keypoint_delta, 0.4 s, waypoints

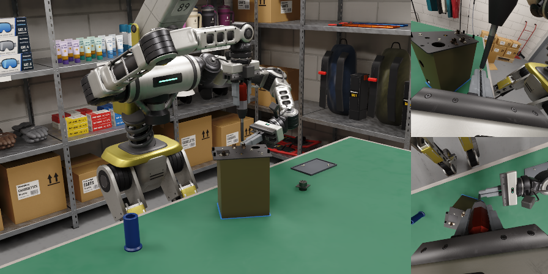R 101 351 1502, 0 100 0, 81 0 59, 33. L 111 500 1508, -78 24 -58, -60 0 80, 2. Base. Camera 1420, -1 30 95, 100 4 0

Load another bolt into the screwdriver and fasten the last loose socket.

R500501500509500506493500494 L500500500502500496497500504 B500500500
